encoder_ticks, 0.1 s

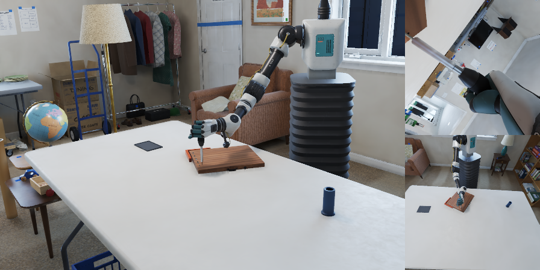R joints 18 30 44 -95 -36 44, 512 -636 180, 3 -100 -1, 100 3 3, 0, tips 34 65 102, 20 38 68, 5 37 68, -10 34 62, -23 34 57. Torso joints 420. Base. Camera 2206 -254 692, -94 -17 -29, -17 98 -4
2249,2392,2553,967,1636,2545,0,34,65,102,20,38,68,5,37,68,-10,34,62,-23,34,57,420,0,0,2048

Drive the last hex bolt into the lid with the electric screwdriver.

2259,2393,2541,962,1642,2551,0,33,69,99,21,47,57,5,45,57,-10,42,50,-24,43,53,420,0,0,2048
